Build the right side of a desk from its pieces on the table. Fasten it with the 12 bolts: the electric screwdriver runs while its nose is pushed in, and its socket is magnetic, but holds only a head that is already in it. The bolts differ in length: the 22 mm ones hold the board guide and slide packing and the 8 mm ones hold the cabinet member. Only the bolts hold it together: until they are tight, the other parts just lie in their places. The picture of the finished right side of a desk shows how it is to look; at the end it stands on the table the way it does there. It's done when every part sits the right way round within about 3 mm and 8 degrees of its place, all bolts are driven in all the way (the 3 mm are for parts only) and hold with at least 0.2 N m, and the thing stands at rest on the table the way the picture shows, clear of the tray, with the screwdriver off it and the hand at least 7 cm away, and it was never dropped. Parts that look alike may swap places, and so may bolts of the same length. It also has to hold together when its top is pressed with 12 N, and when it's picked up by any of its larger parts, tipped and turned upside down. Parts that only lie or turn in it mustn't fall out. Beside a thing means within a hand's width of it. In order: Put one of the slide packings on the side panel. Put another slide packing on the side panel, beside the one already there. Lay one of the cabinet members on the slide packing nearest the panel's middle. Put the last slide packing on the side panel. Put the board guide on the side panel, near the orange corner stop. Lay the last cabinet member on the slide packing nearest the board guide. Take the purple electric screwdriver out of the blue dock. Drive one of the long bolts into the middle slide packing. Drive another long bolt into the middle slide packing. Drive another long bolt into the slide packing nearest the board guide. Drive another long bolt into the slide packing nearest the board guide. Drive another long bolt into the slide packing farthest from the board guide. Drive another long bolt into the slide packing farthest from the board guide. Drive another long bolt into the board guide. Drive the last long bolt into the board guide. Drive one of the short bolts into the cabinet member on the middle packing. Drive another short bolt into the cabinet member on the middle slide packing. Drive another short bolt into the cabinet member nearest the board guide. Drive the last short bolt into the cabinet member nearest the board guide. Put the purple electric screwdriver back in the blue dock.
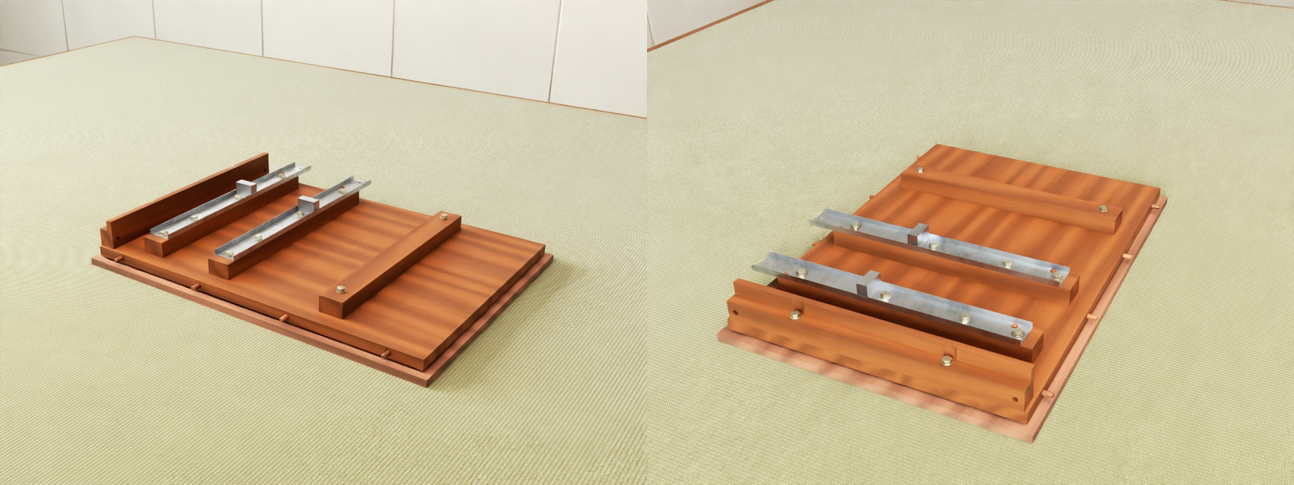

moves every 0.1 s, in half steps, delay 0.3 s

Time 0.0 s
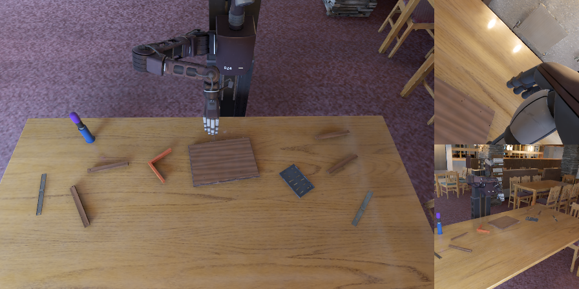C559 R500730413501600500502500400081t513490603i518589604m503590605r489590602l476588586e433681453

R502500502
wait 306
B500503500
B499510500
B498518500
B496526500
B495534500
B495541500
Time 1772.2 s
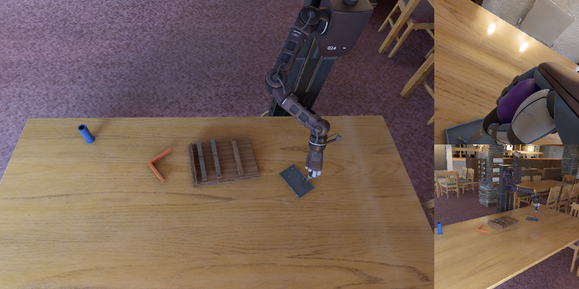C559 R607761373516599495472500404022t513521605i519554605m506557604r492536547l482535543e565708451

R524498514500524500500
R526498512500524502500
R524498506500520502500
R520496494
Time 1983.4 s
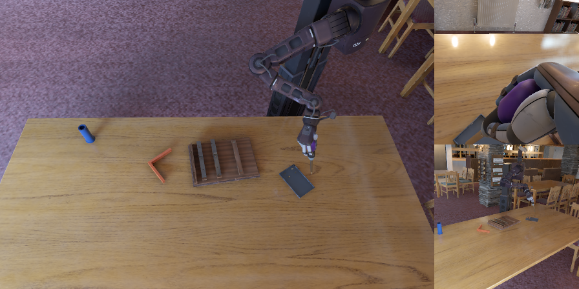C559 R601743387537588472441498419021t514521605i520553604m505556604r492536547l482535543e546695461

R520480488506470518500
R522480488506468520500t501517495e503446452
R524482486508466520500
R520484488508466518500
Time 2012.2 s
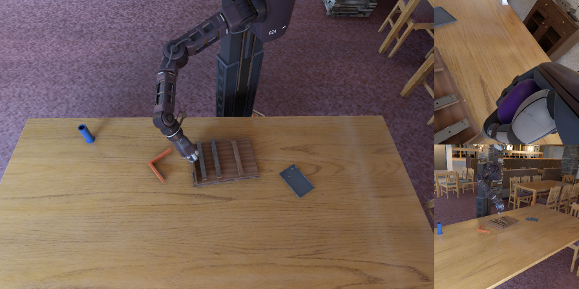C559 R477746386514598511566499425021t513521605i519552604m505556604r492536547l482535543e463680459

Rm500489495
hold
hold
hold
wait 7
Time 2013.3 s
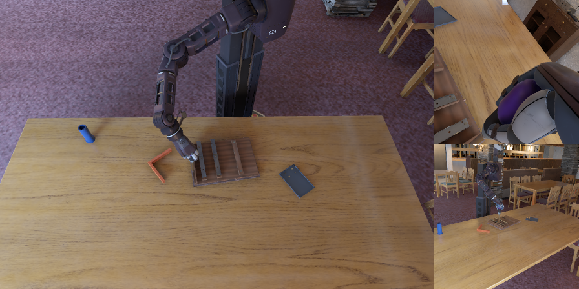C559 R477746386514598511566499425021t513520605i519552604m505556604r492536547l482535543e463680459

hold
hold
hold
hold
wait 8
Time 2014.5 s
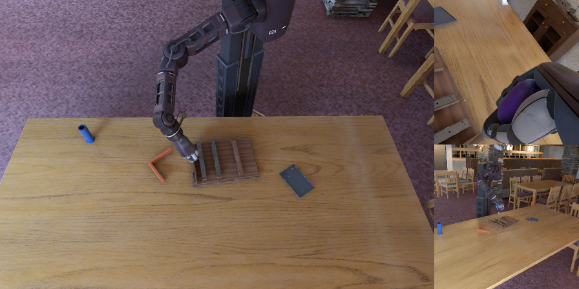C559 R477746386514598511566499425021t513520605i519552604m505556604r492536547l482535543e463680459

hold
hold
hold
hold
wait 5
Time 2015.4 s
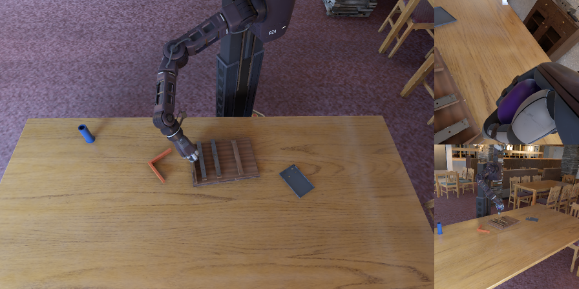C559 R477746386514598511566499425021t513520605i519552604m505556604r492536547l482535543e463680459

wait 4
R502498504
R504498506
R504498510
R504500510
R504500508
R506502506
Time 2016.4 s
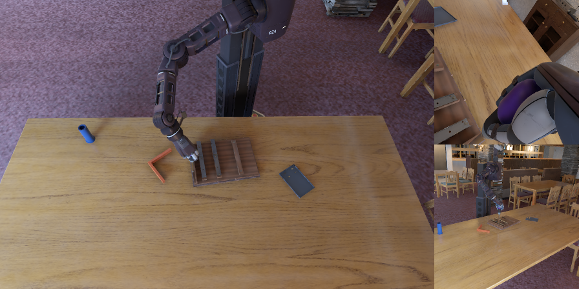C559 R477746386514598511566499425021t513520605i519552604m505556604r492536547l482535543e462680459

R504502504
R502502502
R502500500
R504500502
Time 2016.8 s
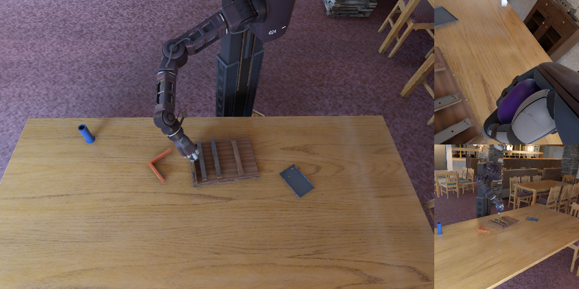C559 R478747387514598511566499425021t513520605i519552604m505556604r492536547l482535543e462680460

R502500502
R502502502
R502502500
R502502500
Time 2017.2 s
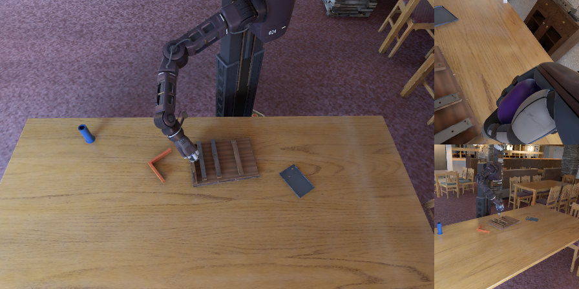C559 R478748387514598511566499425021t513520605i519552604m505556604r492536547l482535543e462681460

R502502502
R502502504
R502504504500500500500i500496499
R502506504
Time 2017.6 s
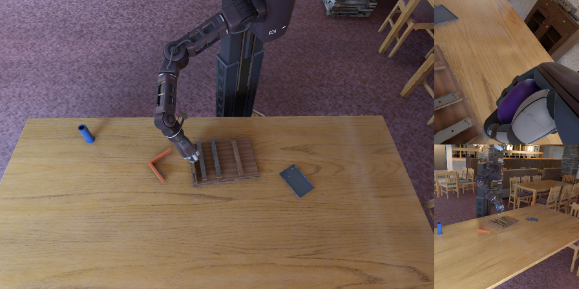C559 R478749386514598511566499425021t513520605i519552604m505556604r492536547l482535543e463682459

R502506502
R502506502
R502508502
R502508502
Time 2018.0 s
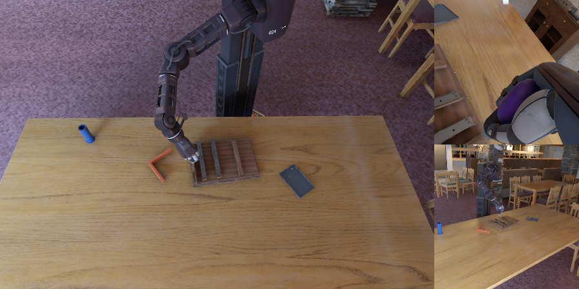C559 R478751387515598512566499425021t513520605i520552604m505556604r492536547l482535543e464683459

R502506502
R502504504
R502496504
hold
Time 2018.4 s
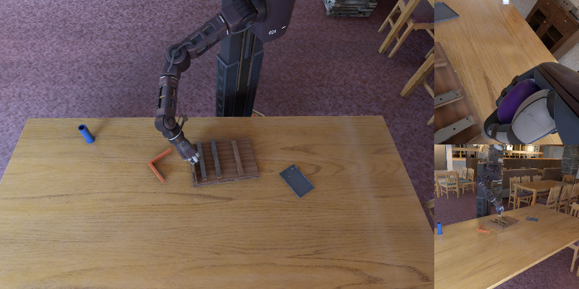C559 R478753386515598512566499425021t513520605i520552604m505556604r492536547l482535543e465685459

hold
hold
hold
hold
